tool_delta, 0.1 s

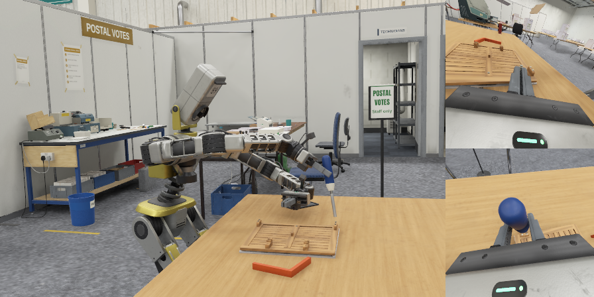R 383 311 1722, 74 54 -41, -34 -22 -91, 33. L 232 448 1833, -56 4 -82, -83 0 56, 2. Base. Camera 529, 0 12 99, 100 4 0

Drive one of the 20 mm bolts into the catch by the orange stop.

R510511511509490509491 L500500500500500500503
